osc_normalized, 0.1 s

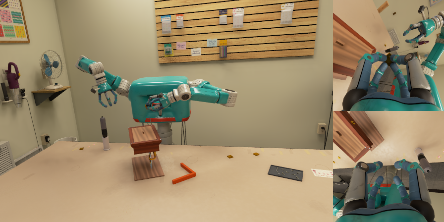R 410 -234 335, 0 25 -97, -89 -45 -11, 38, tips 0 -26 123, 26 0 123, 0 26 123, -26 0 123. L 455 8 325, 1 -94 -33, 28 -31 91, 13, tips 0 14 121, 14 0 121, 0 -13 120, -15 0 121. Base. Camera 1692 314 643, -95 -16 -27, -15 99 -7

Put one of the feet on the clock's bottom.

[-0.013, -0.103, -0.042, -0.103, -0.003, 0.017, 0.39, 0.000, 0.000, 0.000, 0.000, 0.000, 0.000, 0.000, 0.000, 0.000, 0.000, 0.000, 0.000, -0.014, 0.000, -0.011, 0.055, 0.076, 0.033, 1.00, 0.000, 0.000, 0.000, 0.000, 0.000, 0.000, 0.000, 0.000, 0.000, 0.000, 0.000, 0.000, 0.000, 0.000, 0.000]
